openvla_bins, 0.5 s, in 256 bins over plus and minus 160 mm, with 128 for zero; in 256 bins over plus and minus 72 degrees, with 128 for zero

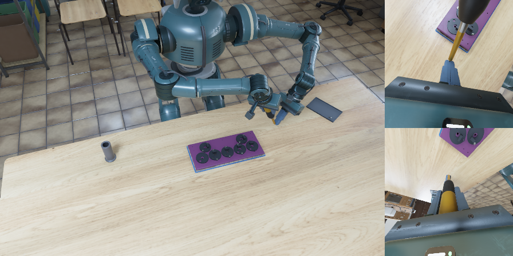R 299 -71 1115, 39 32 86, -84 -25 48, 29. L 373 -27 1256, -41 79 45, -61 -61 50, 0. Base. Camera 1031, 1 -64 -77

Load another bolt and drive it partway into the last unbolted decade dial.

129 128 128 136 134 146 0 128 128 127 128 128 128 0 128 128 128
